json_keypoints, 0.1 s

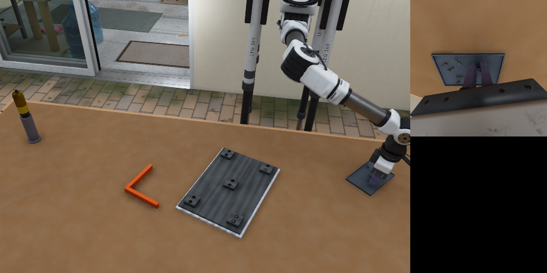R 695 308 778, -4 -9 -100, 89 -46 1, 11. Base. Camera 1622 -109 1671, -76 -13 -64, -17 98 1
{"arm": {"points": [699.2, 318.3, 897.0, 681.0, 315.0, 777.4, 708.5, 300.7, 777.7]}, "base": [0.0, 0.0, 0.000]}

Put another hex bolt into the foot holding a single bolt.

{"arm": {"points": [699.2, 318.1, 894.0, 681.0, 314.9, 774.5, 708.5, 300.6, 774.7]}, "base": [0.0, -0.1, 0.000]}
